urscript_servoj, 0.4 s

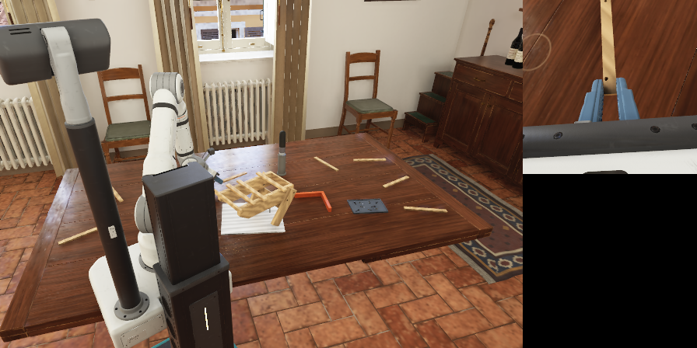R joints 35 39 122 -115 32 155, 440 -398 45, 11 -66 -74, -99 -17 0, 15. Torso joints 455. Base. Camera -782 227 874, 70 -50 -50, -58 -82 0
servoj([0.6146, 0.6867, 2.1366, -2.0012, 0.5509, 2.7039])
rq_move(219)
set_torso([0.455])
set_base([0.000, 0.000, 0.0000])

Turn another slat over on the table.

servoj([0.6310, 0.6328, 2.0352, -1.4329, 0.4480, 2.1984])
rq_move(227)
set_base([0.000, 0.000, 0.0001])
